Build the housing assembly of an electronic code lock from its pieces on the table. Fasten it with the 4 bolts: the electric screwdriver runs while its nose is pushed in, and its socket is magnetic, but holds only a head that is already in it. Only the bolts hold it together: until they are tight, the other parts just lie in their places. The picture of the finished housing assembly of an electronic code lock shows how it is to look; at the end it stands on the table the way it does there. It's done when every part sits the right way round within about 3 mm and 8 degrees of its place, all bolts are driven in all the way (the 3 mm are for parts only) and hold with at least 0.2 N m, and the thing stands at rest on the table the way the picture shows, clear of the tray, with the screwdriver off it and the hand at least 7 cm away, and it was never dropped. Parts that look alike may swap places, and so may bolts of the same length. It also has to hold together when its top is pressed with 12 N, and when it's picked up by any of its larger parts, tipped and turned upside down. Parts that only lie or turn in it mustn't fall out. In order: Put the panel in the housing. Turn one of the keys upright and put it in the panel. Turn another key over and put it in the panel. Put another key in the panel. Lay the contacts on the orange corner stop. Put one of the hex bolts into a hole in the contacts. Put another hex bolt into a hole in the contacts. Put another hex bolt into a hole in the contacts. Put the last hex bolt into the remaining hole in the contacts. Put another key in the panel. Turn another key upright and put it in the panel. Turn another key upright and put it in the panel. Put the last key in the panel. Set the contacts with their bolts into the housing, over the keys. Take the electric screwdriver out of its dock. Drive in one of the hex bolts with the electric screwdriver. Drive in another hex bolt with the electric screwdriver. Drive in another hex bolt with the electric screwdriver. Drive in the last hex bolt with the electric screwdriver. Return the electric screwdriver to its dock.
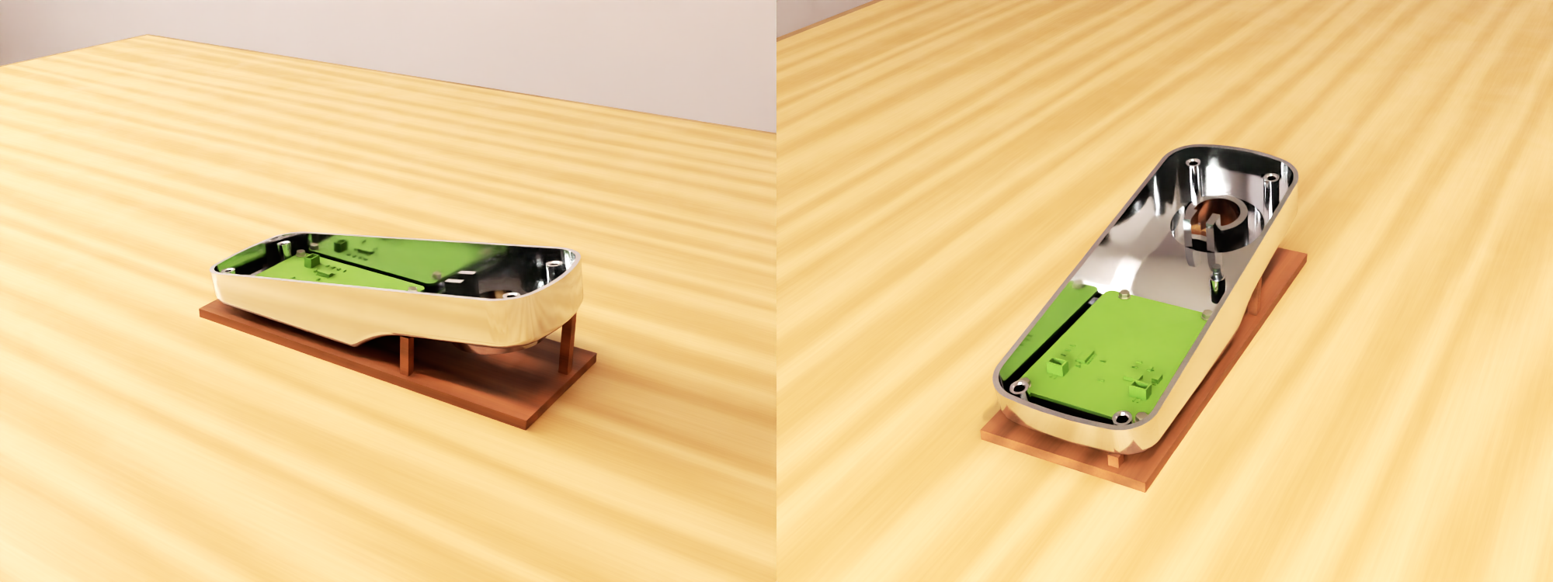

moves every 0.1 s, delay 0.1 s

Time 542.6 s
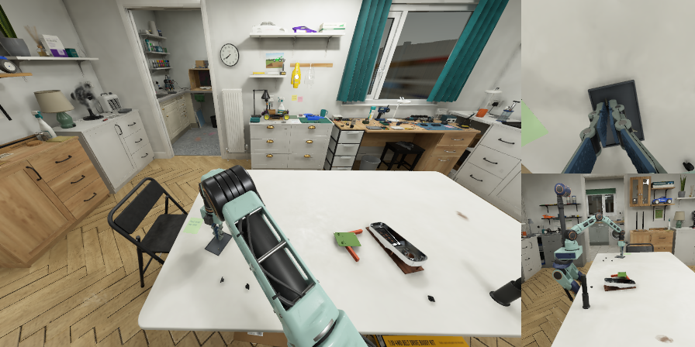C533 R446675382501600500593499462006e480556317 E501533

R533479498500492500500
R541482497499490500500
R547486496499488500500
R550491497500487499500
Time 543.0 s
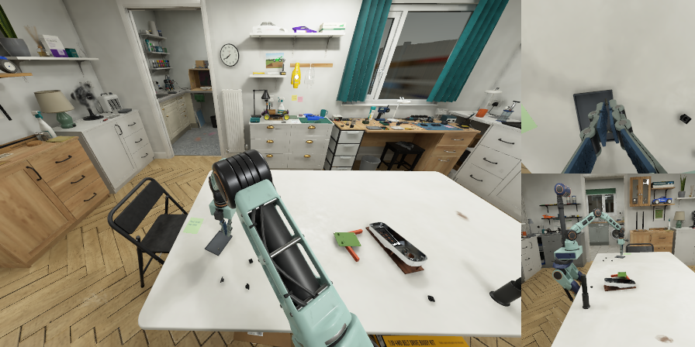C533 R459666380500600500596500473006e488546315 E501533

R553495496500487499500
R552498495499488500500
R551500496499488500500
R551501498500488499500
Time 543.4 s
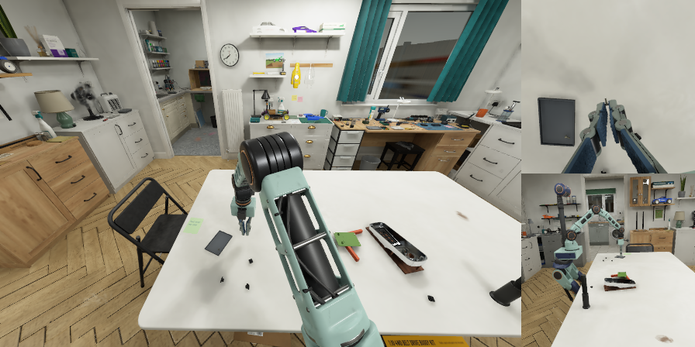C533 R481664378500600500600500492006e501537315 E501533

R550502497500488499500
R552502496499487500500
R552500496499487500500
R552499496500487499500
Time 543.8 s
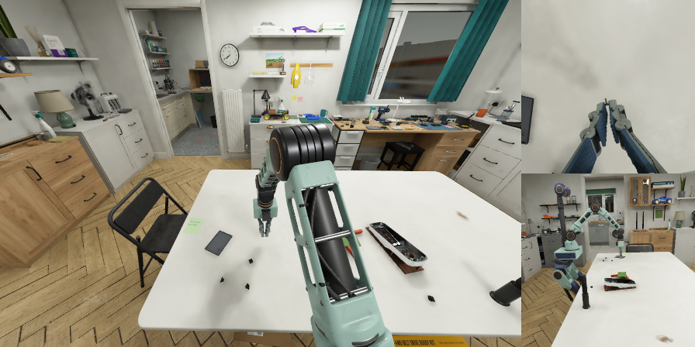C533 R503664377500600500599500510006e514533315 E501533

R551500495500488499500
R550500495499488500500
R549500496499488499500
R548500496499488498500
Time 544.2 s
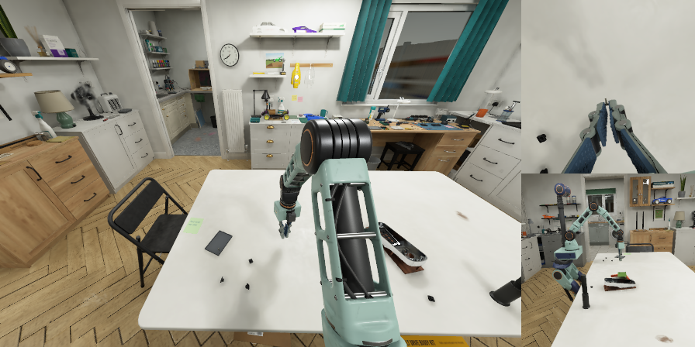C533 R525664375500600499596500529006e527531315 E501533

R548499497498488496500
R550497498496488494500
R549497498493488491500
R549498498492488489500
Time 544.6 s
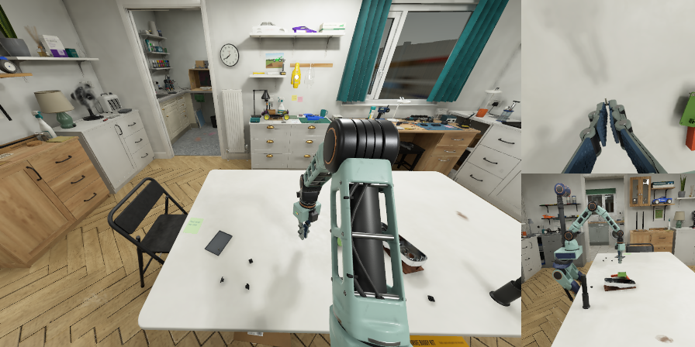C533 R547663373505600496589497546006e536531315 E501533

R546498498491488488500
R548499497490487487500
R548500497489487488500
R549500497488488488500
